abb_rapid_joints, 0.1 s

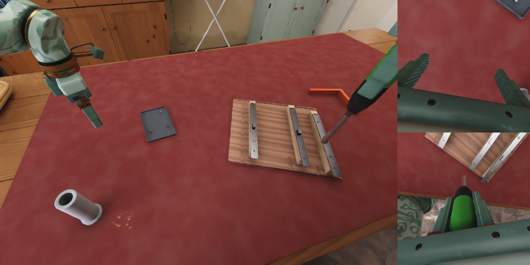R joints 142 66 -88 120 -117 145 -28, 400 -301 1056, 0 0 -100, 50 -87 -1, 30. L joints 122 38 -109 82 -107 98 -50, 613 244 875, 0 0 -100, -87 -49 0, 110. Torso joints 179. Base. Head -8 50. Camera 219 -10 1205, 63 -9 -77, -13 -99 0
T_ROB_R: MoveAbsJ [141.6,66.1,-87.8,119.5,-117.0,145.3,-28.1], vmax, fine, tool0;
T_ROB_R: g_MoveTo 30.0;
T_ROB_L: MoveAbsJ [121.9,37.7,-109.4,82.0,-106.6,98.4,-49.5], vmax, fine, tool0;
T_ROB_L: g_MoveTo 110.0;
Set_torso [178.8];
Set_base [0.0,0.0,0.0];
Set_head [-7.6,50.1];

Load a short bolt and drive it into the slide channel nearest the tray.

T_ROB_R: MoveAbsJ [141.8,65.9,-87.8,119.5,-117.0,145.5,-27.9], vmax, fine, tool0;
T_ROB_R: g_MoveTo 20.1;
T_ROB_L: MoveAbsJ [121.9,38.0,-109.4,82.2,-106.6,98.3,-49.5], vmax, fine, tool0;
Set_base [1.0,-8.3,-6.2];
Set_head [-7.5,50.1];
